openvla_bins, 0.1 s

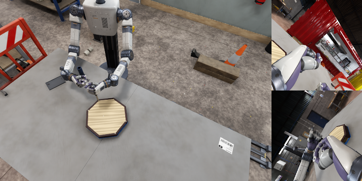R -371 -88 1063, 98 -21 -4, 15 83 -53, 0, tips 18 39 106, 19 52 108, 7 45 62, -10 43 56, -22 42 51. L -362 -23 972, -99 -7 -8, 0 -75 66, 0, tips 36 -63 102, 20 -36 71, 5 -34 71, -9 -30 66, -21 -28 66. Base. Camera 1048, 5 -54 -84

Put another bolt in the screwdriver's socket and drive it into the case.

128 128 128 128 128 128 0 128 128 128 128 128 128 128 128 128 128 128 128 128 128 128 128 128 128 128 128 128 0 128 128 128 128 128 128 128 128 128 128 128 128 128 128 128 128 128 128
